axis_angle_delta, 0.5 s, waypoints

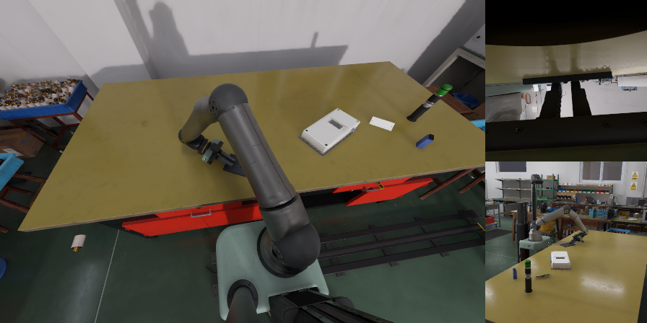R 419 125 17, -45 -78 -44, 86 -51 0, 13. Base. Camera 2 139 642, 55 -9 -83, -16 -99 0

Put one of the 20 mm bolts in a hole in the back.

position: 0.0 0.1 1.2; gripper: 0.0
base: 0.0 0.0 0.0
